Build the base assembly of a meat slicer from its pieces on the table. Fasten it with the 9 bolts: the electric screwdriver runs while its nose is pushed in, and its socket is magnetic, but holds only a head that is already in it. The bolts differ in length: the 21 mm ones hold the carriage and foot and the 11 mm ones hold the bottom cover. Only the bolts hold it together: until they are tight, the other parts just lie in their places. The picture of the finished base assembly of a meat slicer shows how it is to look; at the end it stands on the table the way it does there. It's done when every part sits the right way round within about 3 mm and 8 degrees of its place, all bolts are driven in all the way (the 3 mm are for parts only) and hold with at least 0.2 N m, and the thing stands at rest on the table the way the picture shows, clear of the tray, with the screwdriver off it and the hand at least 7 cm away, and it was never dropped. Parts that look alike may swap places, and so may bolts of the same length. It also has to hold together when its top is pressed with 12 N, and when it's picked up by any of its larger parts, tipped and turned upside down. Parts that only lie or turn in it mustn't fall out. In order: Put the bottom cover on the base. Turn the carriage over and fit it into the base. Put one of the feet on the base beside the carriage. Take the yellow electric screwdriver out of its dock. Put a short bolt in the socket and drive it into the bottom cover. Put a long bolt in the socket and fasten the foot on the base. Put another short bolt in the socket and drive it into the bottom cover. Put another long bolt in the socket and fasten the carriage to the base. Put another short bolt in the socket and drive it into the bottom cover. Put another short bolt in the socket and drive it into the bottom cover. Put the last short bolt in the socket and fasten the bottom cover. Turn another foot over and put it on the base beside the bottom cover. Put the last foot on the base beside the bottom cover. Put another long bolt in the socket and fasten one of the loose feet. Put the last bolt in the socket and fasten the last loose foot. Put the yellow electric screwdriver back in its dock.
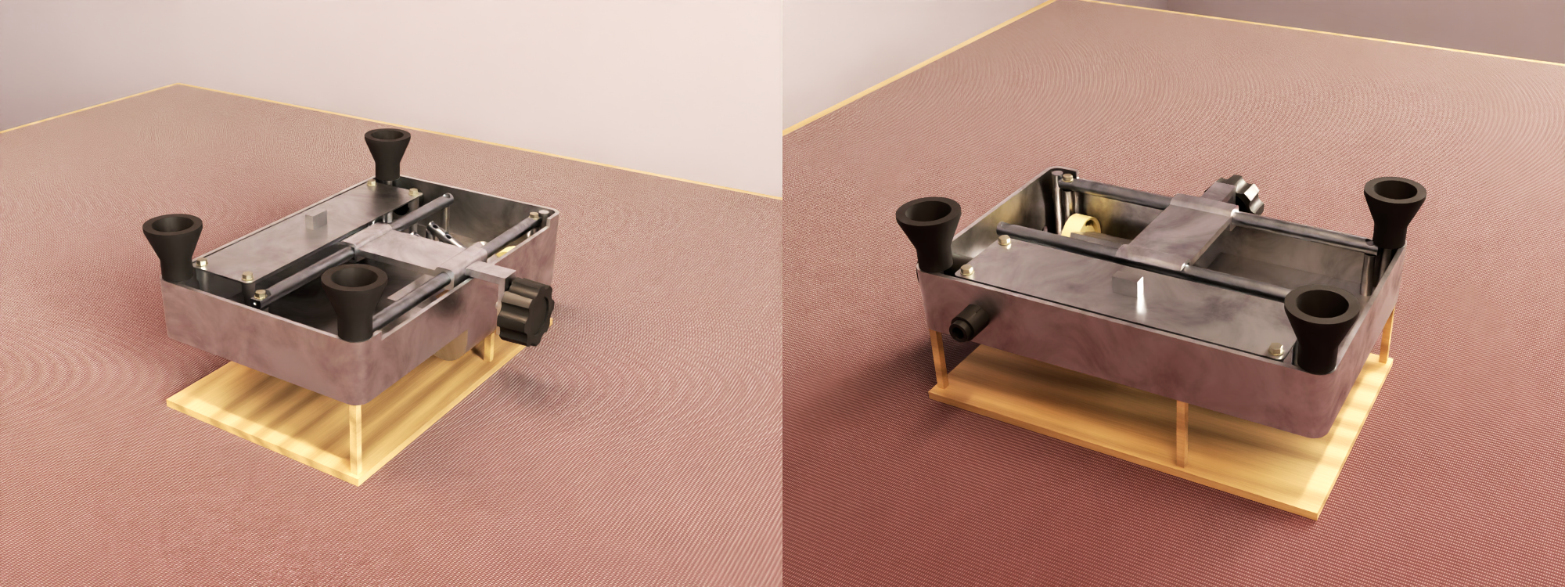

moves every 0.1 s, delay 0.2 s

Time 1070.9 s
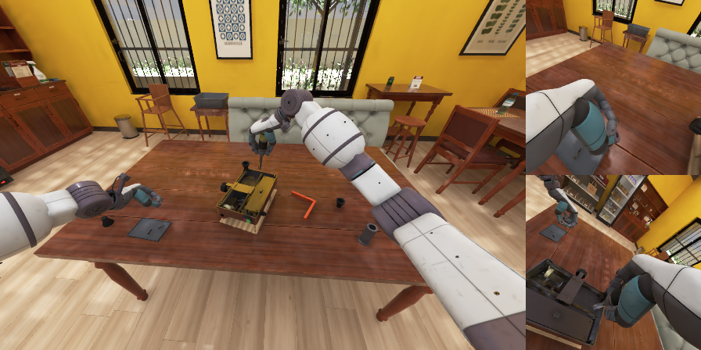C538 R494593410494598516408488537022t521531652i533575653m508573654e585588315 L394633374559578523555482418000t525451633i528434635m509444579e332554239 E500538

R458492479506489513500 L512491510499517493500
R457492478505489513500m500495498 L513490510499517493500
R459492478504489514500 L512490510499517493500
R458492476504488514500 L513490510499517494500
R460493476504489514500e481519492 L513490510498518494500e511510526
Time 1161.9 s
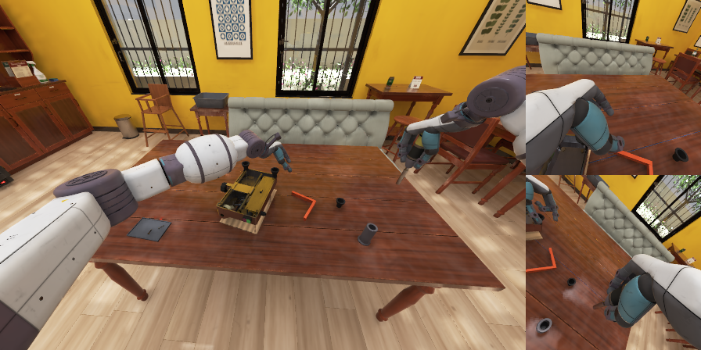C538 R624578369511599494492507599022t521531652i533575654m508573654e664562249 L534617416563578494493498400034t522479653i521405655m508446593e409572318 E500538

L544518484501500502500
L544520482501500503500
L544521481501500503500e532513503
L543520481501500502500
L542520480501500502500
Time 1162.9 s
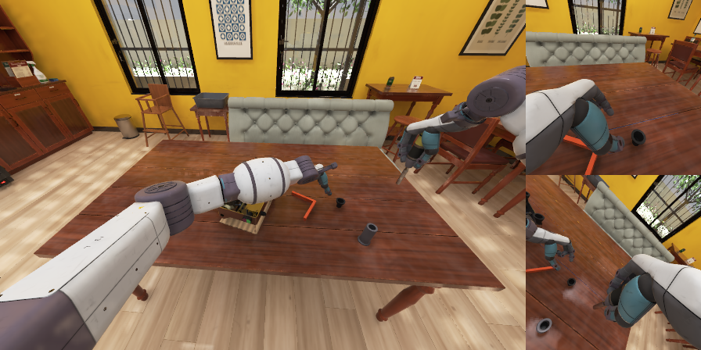C538 R624578369511599494492507599022t521531652i533575654m508573654e664562249 L578637398556583495492500400034t522479653i521405655m508446593e442585321 E500538

L509516495
L504511497
Ri498487495 L501508498
L500503500
hold
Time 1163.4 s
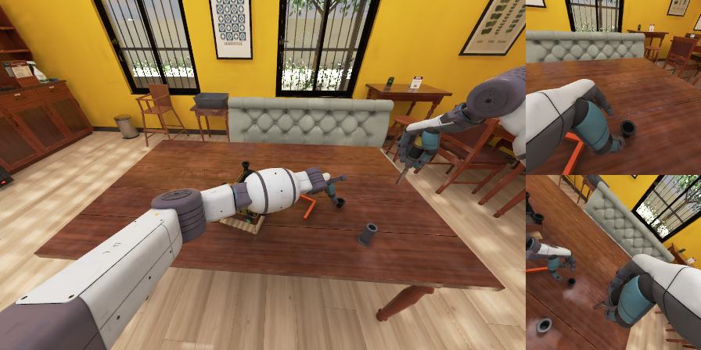C538 R624579369511599494492507599022t521531652i533574654m508573654e664562249 L583645395555583496492500400034t522479653i521405655m508446593e447588319 E500538

hold
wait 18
L502501500
L504504500
L508508499500499501500
L512511498
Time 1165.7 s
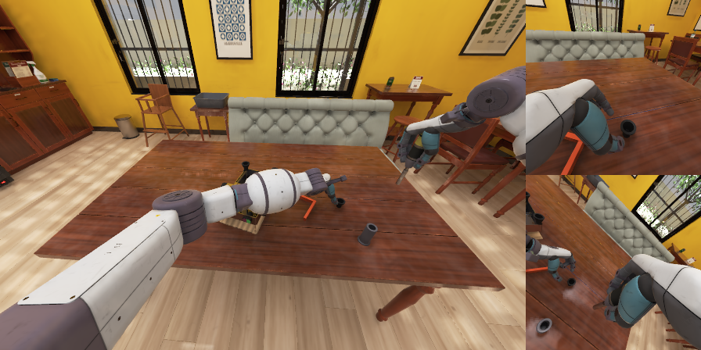C538 R624578369511599494492507599022t521531652i533574653m508573654e664562249 L584646395555583496492500400034t522479653i521405655m508446593e449589319 E500538

L514512498
L512513499
L510513499e514503498
L508513499
L507511500500500500500
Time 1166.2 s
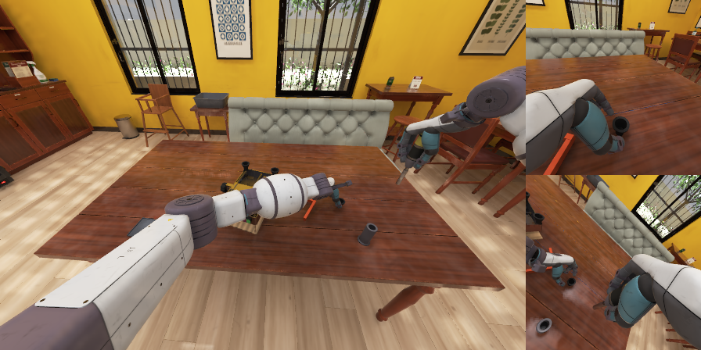C538 R624578369511599494492507599022t521531652i533574653m508573654e664562249 L590653394554584496493500400034t522479653i521405655m508446593e456592317 E500538

L507511499
L505508500
L504505499
L501502500
hold
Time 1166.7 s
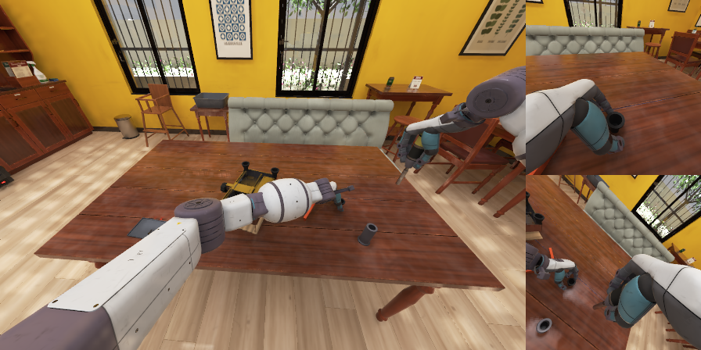C538 R624579369511599494492507599022t521531652i533574653m508573654e664562249 L593657394554584496493500400034t522479653i521405655m508446593e460593316 E500538

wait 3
Lt500498500i500503500
Lt500495500i501506500
Li501506500
Lt500496500i501506500
Lt500496500i501506500
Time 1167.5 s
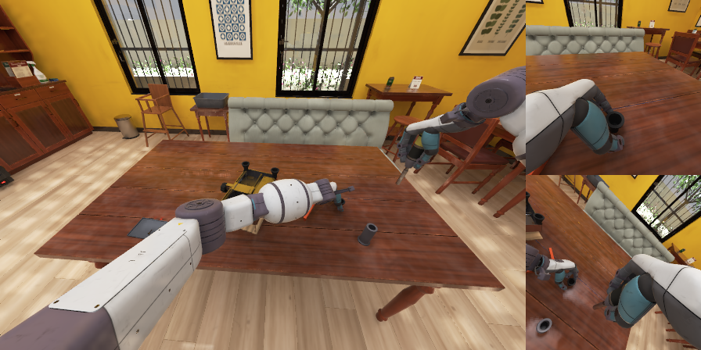C538 R624579369511599494492507599022t521531652i533574653m508573654e664562249 L593658394554584496493500400028t522476653i522410655m508446593e461594316 E500538

Li500506500
Lt499496500i500506500
Lt499496500i500506500
Lt500496500i501506500
Lt500495500i501506500
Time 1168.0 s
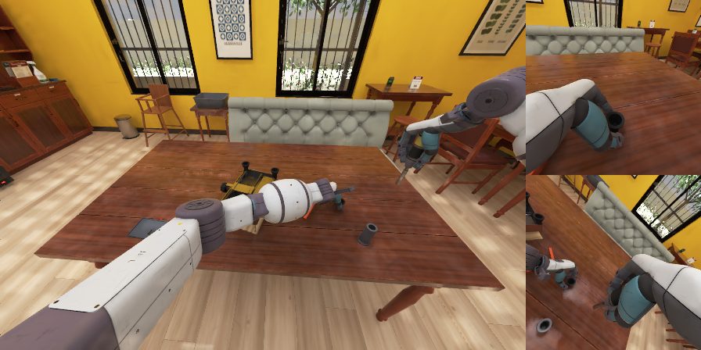C538 R624579369511599494492507599022t521531652i533574653m508573654e664562249 L593658394554584496493500400019t521471653i523417655m508446593e461594316 E500538

Lt500495500i500504500
Lt500497499i500504499
Lt501493498i501509497m500500497
Lt501489497i502513496m500501496
hold
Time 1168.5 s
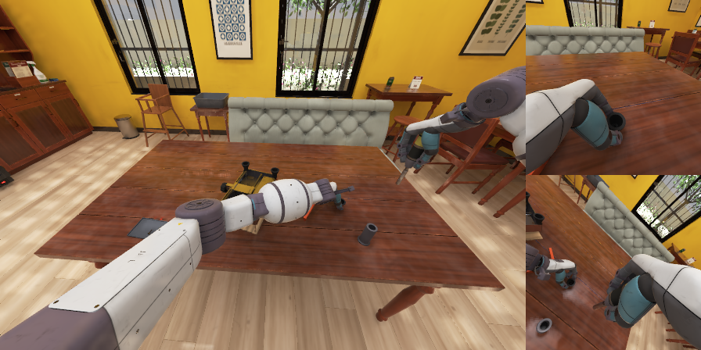C538 R624579369511599494492507599022t521531652i533574653m508573654e664562249 L593658394554584496493500400014t521468653i523421655m508446593e461594316 E500538

Lt501488498m500500496
Li502512497m500500496
Lm500500496
Lm500500496
Lm500500496
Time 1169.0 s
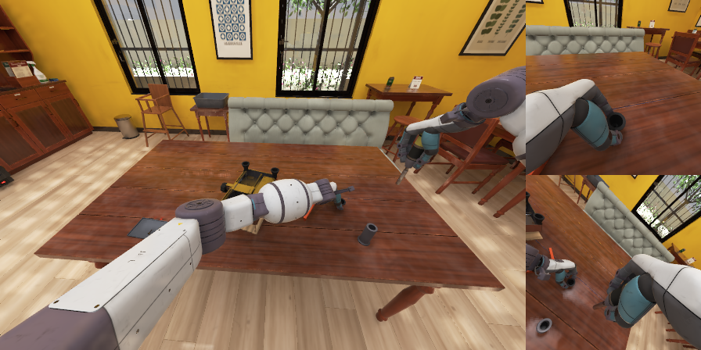C538 R624579369511599494492507599022t521531652i533574653m508573654e664562249 L593658394554584496493500400013t521467653i524423655m508446586e461594316 E500538

Lt501488497m500500496
Lm500500496
Lm500499497
L500497500
L500493500m500499499
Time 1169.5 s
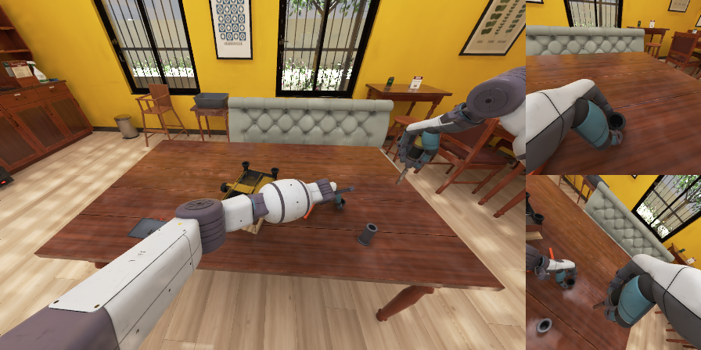C538 R624579369511599494492507599022t521531652i533574653m508573654e664562249 L593658394554584496493500400013t521467653i524423655m509446580e461594316 E500538

L499487500
L497482500
L493477499e488488508
L487475499500502500500
L478476499500503500500
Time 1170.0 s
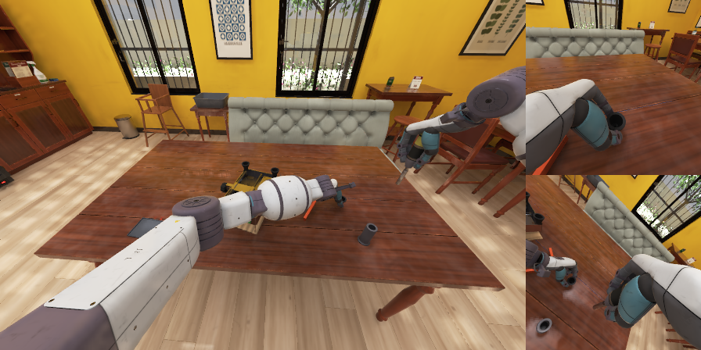C538 R624579369511599494492507599022t521531652i533574653m508573654e664562249 L592652394554584496493500400013t521467653i524423655m509445579e459592317 E500538

Rt502520495 L470477498499504500500
L462479496499505500500e457486506
L457480495499506500500
L453481494499507500500
L452482493499507500500e448484499
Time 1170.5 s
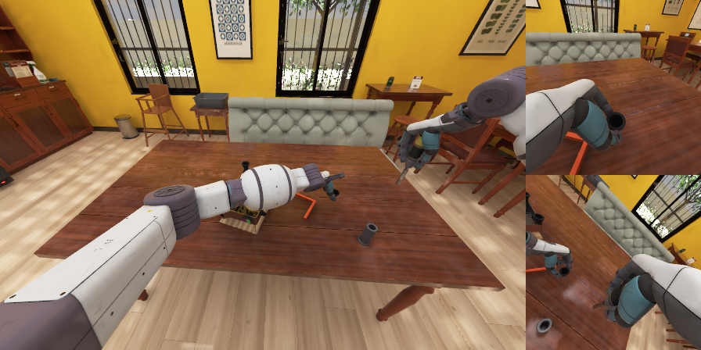C538 R624578369511599494492507599022t521531652i533574653m508573654e664562249 L578640393554584493487500401013t521467653i524423655m509445579e443586320 E500538

L452481493499507500500
L454481491499507500500
L454483489499507500500e453482492
L455482488499507500500
L455481488499507499500
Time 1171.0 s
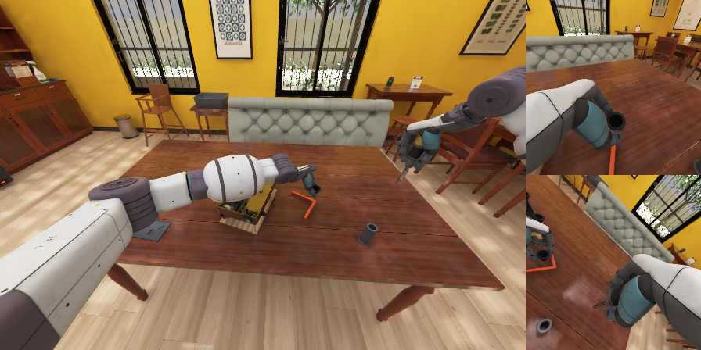C538 R624578369511599494492506599022t521531652i533574653m508573654e664562249 L554631388552584487476500403013t521467653i524423655m509445579e418578319 E500538

L456484485499507500500e456483487
L456482485499507500500
L457481484499507500500
L457484483499507500500e460484482
L457487481499507500500
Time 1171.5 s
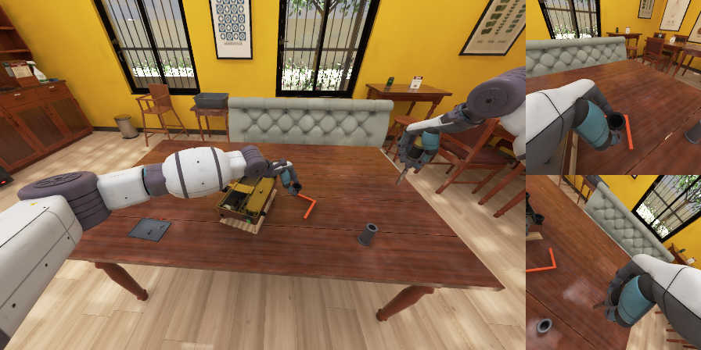C538 R624579369511599494492507599022t521531652i533574653m508573654e664562249 L531622381551584482465501406013t521467653i524423655m509445579e395570313 E500538

L457489480499508500500
L457493478499508500500t502489498e463491475
L457498477499508500500
L459503476499507500500
L463509477499507500500
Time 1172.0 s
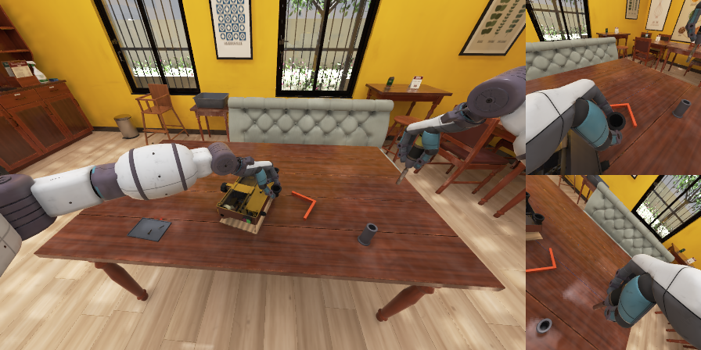C538 R624578369511599494492506599022t521531652i533574653m508573654e664562249 L507616369548584475453501412013t522467653i524423655m509445579e371563299 E500538

L468513480499506500500e477503477
L475517484499505500500
L483519489499504500500
L491518493
L496514497
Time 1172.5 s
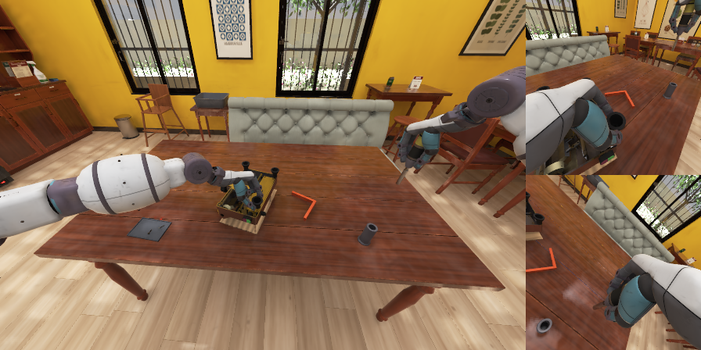C538 R624578369511599494492507599022t521531652i533574653m508573654e664562249 L493622360545584471446500416013t522467653i524423655m509445579e361564289 E500538

L498510499
L499506500
Lt501489497
hold
hold
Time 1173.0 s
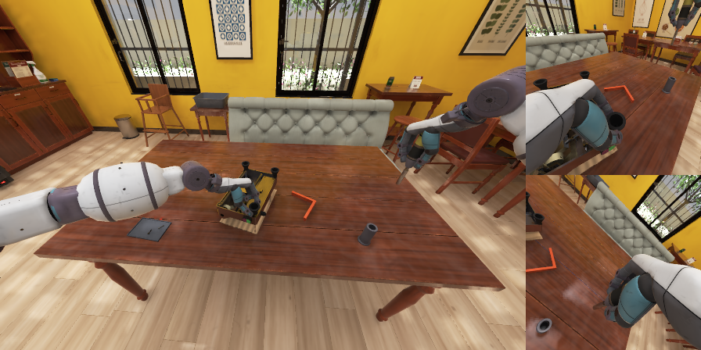C538 R624578369511599494492507599022t521531652i533574653m508573654e664562249 L491627359545584470445500417013t522467653i524423655m509445579e360567287 E500538

hold
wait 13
Lt500489498
hold
hold
Lt501489498
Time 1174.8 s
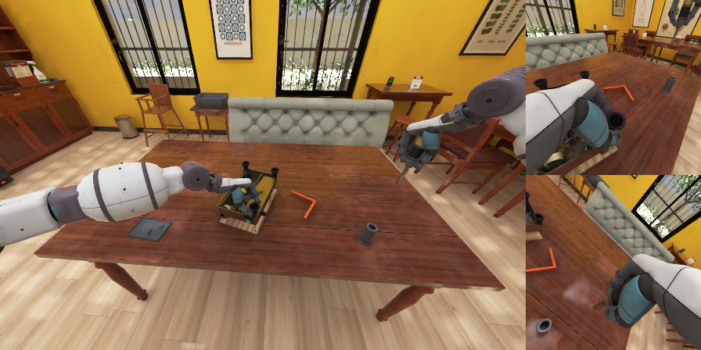C538 R624578369511599494492507599022t521531652i533574653m508573654e664562249 L491627359545584470445500417013t522467653i524423655m509445579e360567287 E500538

hold
hold
hold
Rt503521494
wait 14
Lt502489498
hold
hold
hold
hold
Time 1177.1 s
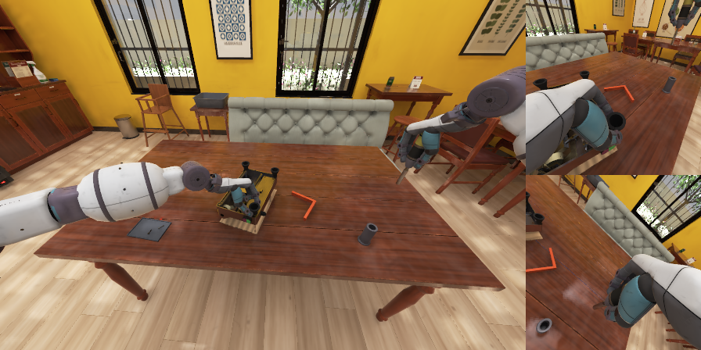C538 R624578369511599494492507599022t521531652i533575653m508573654e664562249 L491627359545584470445500417013t522467653i524423655m509445579e360567287 E500538

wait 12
L500500500
L500502500499500500500
L500503501497500501500
L499505502495500502500
L500505502495500502500e505497507
L499506501496500502500
L499505501
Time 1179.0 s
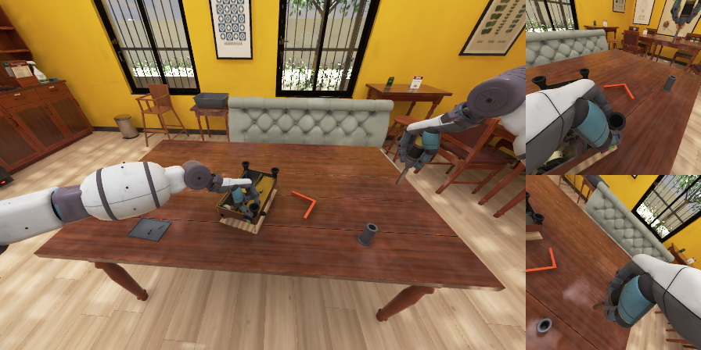C538 R624578369511599494492507599022t521531652i533575653m508573654e664562249 L491629359544583466445495417013t522467653i524423655m509445579e362567289 E500538

L499504500499500501500
L500503500
L500502500
hold
hold
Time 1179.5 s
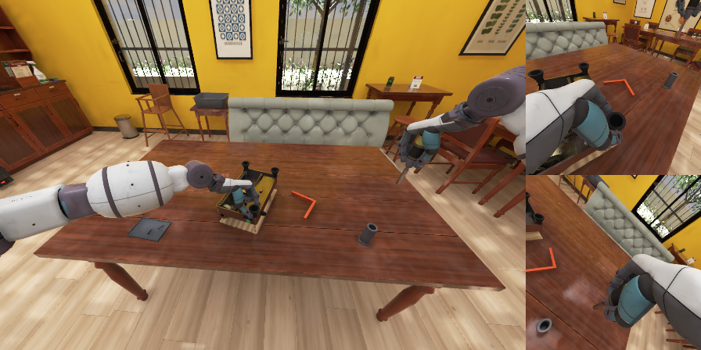C538 R624578369511599494492507599022t521531652i533575653m508573654e664562249 L491631360542583463445491417013t522467653i524423655m509445579e362567290 E500538

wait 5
Rt502520495
hold
hold
hold
Lt500489497
hold
hold
Lt501489498
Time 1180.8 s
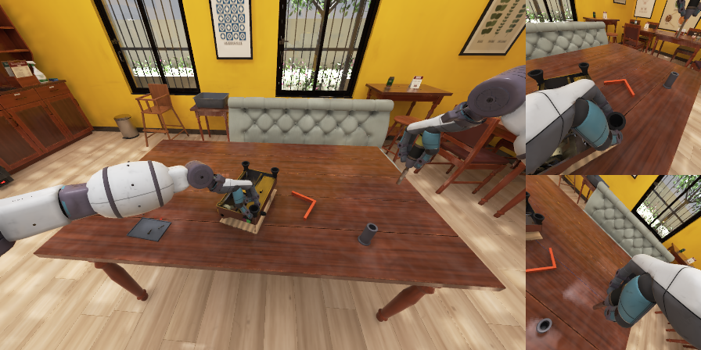C538 R624578369511599494492507599022t521531652i533574653m508573654e664562249 L491631360542583463445491417013t522467653i524423655m509445579e362567290 E500538

hold
hold
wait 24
Lt501492498i501509497
Lt500497499i500503499
Lt500501500i500499500
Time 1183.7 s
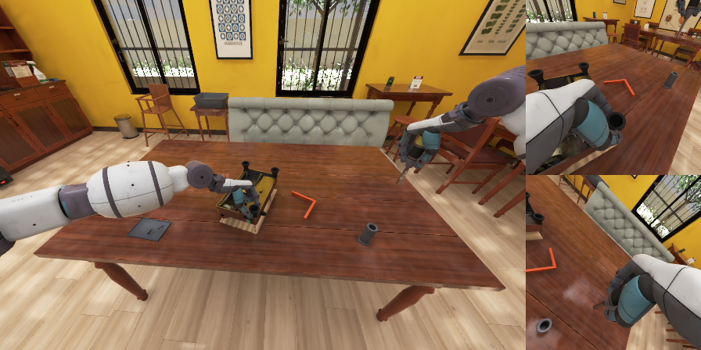C538 R624578369511599494492507599022t521531652i533574653m508573654e664562249 L491631360542583463445491417013t522467653i524423655m509445579e362567290 E500538

hold
Rt503520495 Lt500501500i500499500
Lt500501500i500499500
Lt500503500i499497500
Lt500506500i499491500m500501503
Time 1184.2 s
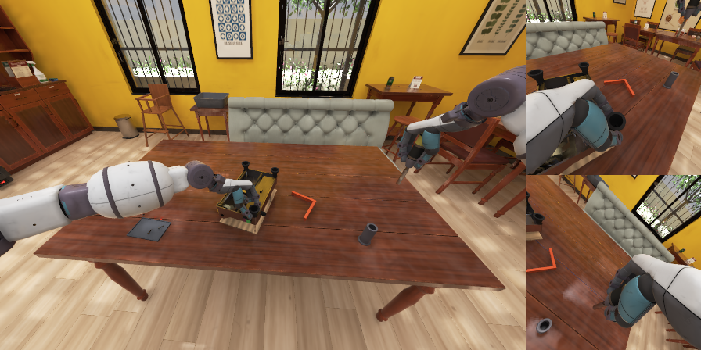C538 R624578369511599494492507599022t521531652i533574653m508573654e664562249 L491631360542583463445491417015t522469653i524421655m509445579e362567289 E500538

Lt500509500i498487499m500500505
Lt500510500i498487499m500502509
Lm500501509
Lt500503500i500496500m500500507
Lm500499505
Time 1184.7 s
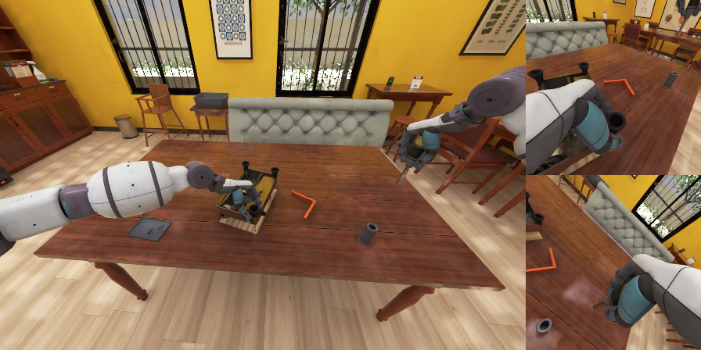C538 R624578369511599494492507599022t521531652i533574653m508573654e664562249 L491631360542583463445491417030t521478653i522409654m509445584e362567289 E500538

Lt500499500
hold
Lt500499500
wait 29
L499498501
L498495502
L496490503
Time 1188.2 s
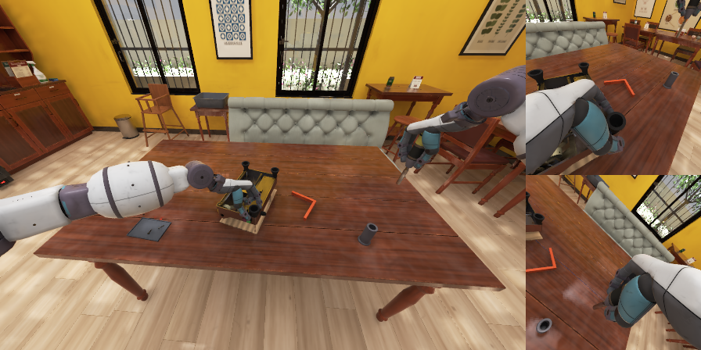C538 R624578369511599494492507599022t521531652i533574653m508573654e664562249 L490631360542583463445491417034t521480653i522405654m509446593e362567289 E500538

L494486504
L491482506
L487479507
L483476506e492488494
L480476505
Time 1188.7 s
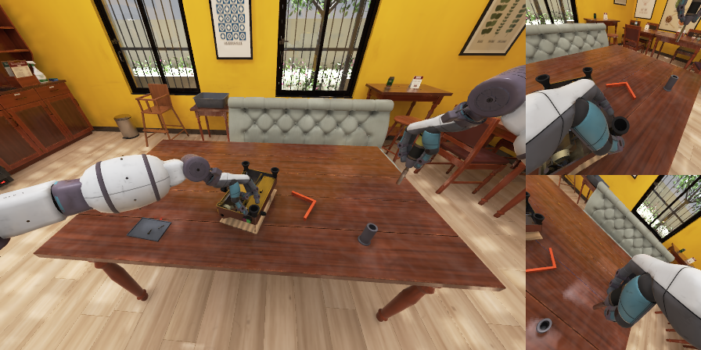C538 R624578369511599494492507599022t521531652i533574653m508573654e664562249 L488625362542583463445491417034t521480653i522405654m509446593e361565289 E500538

L479480502
L480486500
L485489500
Rt502520494 L490493500
L496497500
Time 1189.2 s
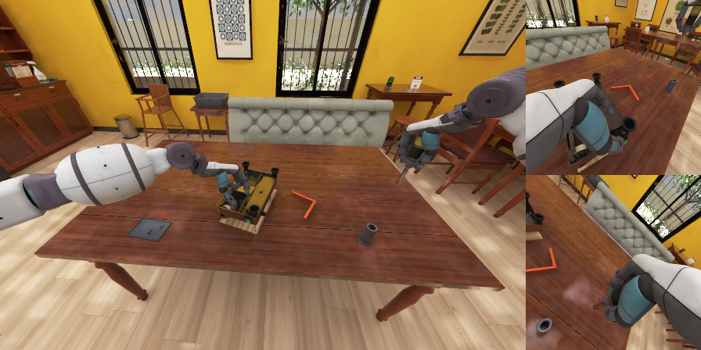C538 R624578369511599494492507599022t521531652i533574653m508573654e664562249 L478615364542583464445492417034t521480653i522405654m509446593e357561285 E500538

hold
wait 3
Rt502520495
Lt500503501i499495501
Lt500514502i499485502
Lt500525501i500473500
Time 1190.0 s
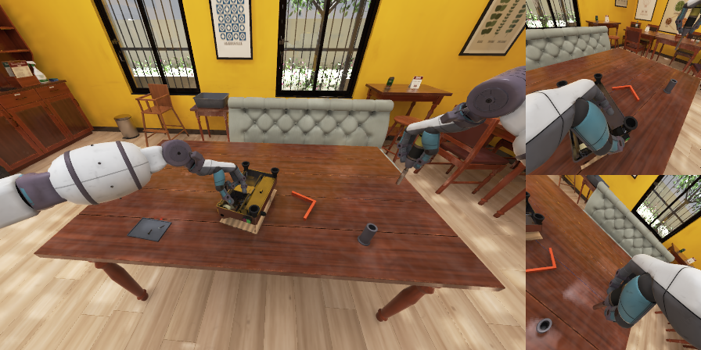C538 R624578369511599494492507599022t521531652i533574653m508573654e664562249 L476614364542583463445491417034t521480653i522405654m509446593e355560284 E500538

Lt501527499i501474498
Lt500521497i501482497
Li500492498
Li500497499
Lt500501500
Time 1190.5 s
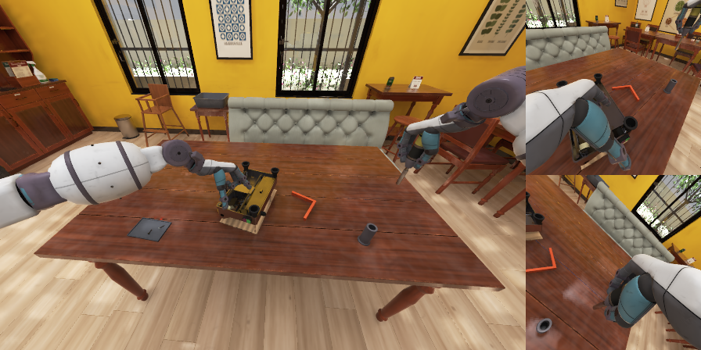C538 R624578369511599494492507599022t521531652i533574653m508573654e664562249 L476614364542583463445491417082t521512652i522372653m509446593e355560284 E500538

hold
hold
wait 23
Lt500499500i500501500
L497500500500501500500t500496501i500504501
L493501501500502500500t500493502i500506502
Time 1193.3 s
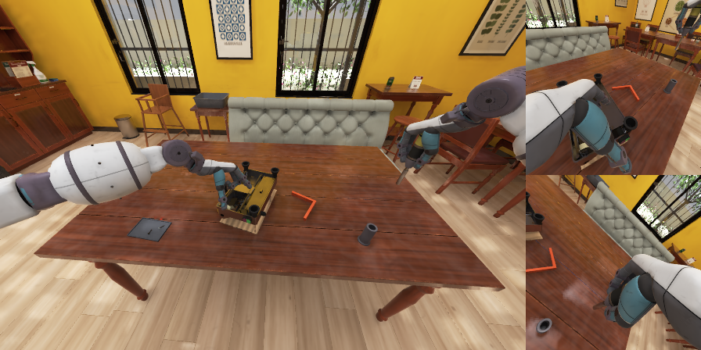C538 R624578369511599494492507599022t521531652i533574653m508573654e664562249 L476614364542583463445491417085t521514652i522371653m509446593e355560284 E500538

L486502503501505501500t500491501i500509501e498499498
L479504505502507502500t500489501i500510501
L471505507504510502500t500489500i500511500
L464507508504513503500t500490500i500510500
L458507507505515504500t500491500i500510500e497500496
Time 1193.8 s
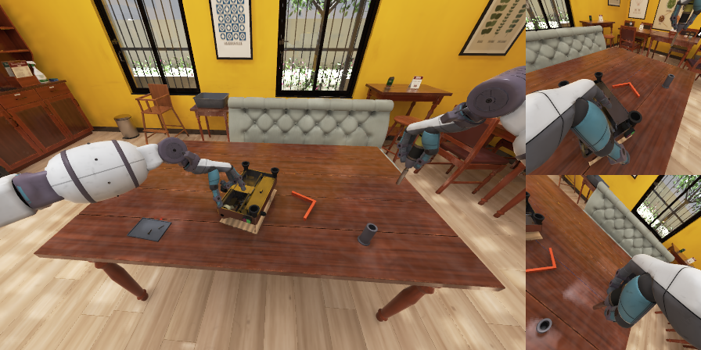C538 R624578369511599494492507599022t521531652i533574653m508573654e664562249 L467615366536585462437493423064t522500654i522385655m509446593e354561282 E500538

L455507506505515504500t500491499i500510496
L454507505505515503500t500491494i501511490
L455508503505515503500t501491489i502510485
L455510503505516503500t502491484i503509484e497500497
L455512503505515503500t502494488i502509490
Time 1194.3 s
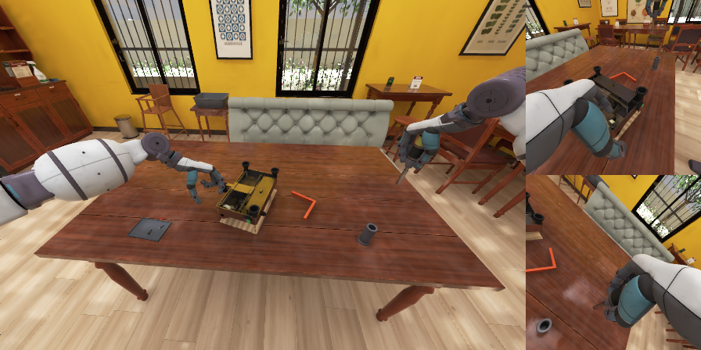C538 R624578369511599494492507599022t521531652i533574653m508573654e664562249 L444619368521590463419495441039t522484648i523403645m509446593e352562279 E500538

L455515502505515502500t501493490i501509496
L456516500505514502500t500492495i501510500
L457520497505514502500t500490497i501510500e498502495
L459522496505513502500t500491499i501511500
L460524495505513501500i501505500
